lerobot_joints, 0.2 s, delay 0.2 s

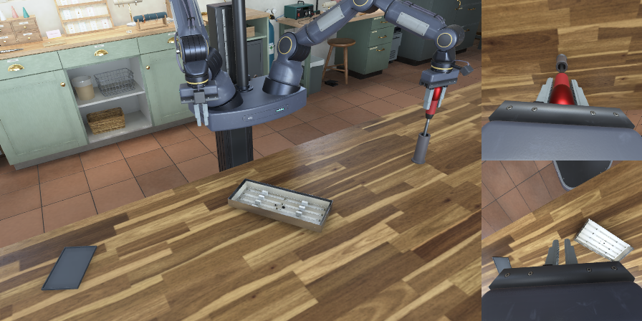R joints -40 9 -60 116 -14 54 8, 348 -336 272, 0 0 -100, 33 94 0, 11. L joints 14 47 -8 55 -14 72 -25, 589 415 229, -1 0 -100, -16 -99 0, 35. Torso joints 563. Base. Camera 1297 -665 742, -77 36 -53, 46 89 -6
{"right_j1.pos": -39.6, "right_j2.pos": 8.6, "right_j3.pos": -59.8, "right_j4.pos": 115.7, "right_j5.pos": -14.2, "right_j6.pos": 54.0, "right_j7.pos": 7.6, "right_grip.pos": 10, "left_j1.pos": 14.0, "left_j2.pos": 47.3, "left_j3.pos": -7.9, "left_j4.pos": 54.5, "left_j5.pos": -13.9, "left_j6.pos": 72.5, "left_j7.pos": -24.8, "left_grip.pos": 32, "t1.pos": 563.3, "forward.pos": 0.0, "left.pos": 0.0, "turn_left.pos": 0.0}

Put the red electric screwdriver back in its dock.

{"right_j1.pos": -39.6, "right_j2.pos": 8.6, "right_j3.pos": -59.8, "right_j4.pos": 115.7, "right_j5.pos": -14.2, "right_j6.pos": 53.9, "right_j7.pos": 7.6, "right_grip.pos": 10, "left_j1.pos": 15.5, "left_j2.pos": 51.2, "left_j3.pos": -8.0, "left_j4.pos": 57.6, "left_j5.pos": -14.0, "left_j6.pos": 65.2, "left_j7.pos": -24.4, "left_grip.pos": 23, "t1.pos": 563.4, "forward.pos": 0.0, "left.pos": 0.0, "turn_left.pos": 0.0}
